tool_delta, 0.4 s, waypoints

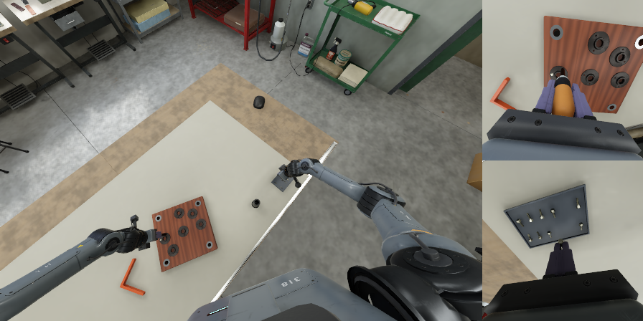R 245 969 283, -14 98 15, -74 0 -67, 3. L -424 870 -60, 0 100 0, 96 0 27, 31. Base. Camera 1025, 0 93 36, 100 0 0

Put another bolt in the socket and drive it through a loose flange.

R500499500500500500497 L499500504500500500469
